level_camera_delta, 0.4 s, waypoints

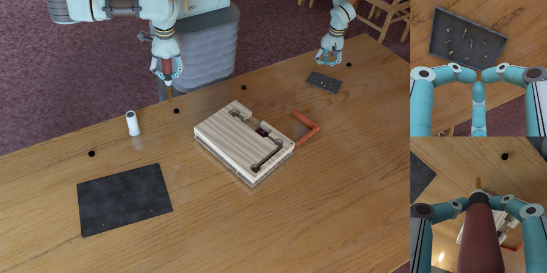R -116 708 858, 0 100 0, 82 0 58, 26, tips 0 -22 145, 20 12 146, -15 9 144. L 540 900 1168, 0 100 0, -94 0 -33, 8, tips 0 12 132, 10 -6 132, -11 -6 132. Base. Camera 1002, 1 77 64, 100 -1 0

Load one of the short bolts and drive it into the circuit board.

R613475510500502499485t501525485i468475472m519490488 L494518511500482500501t500500500i500500500m500500500 B500499500
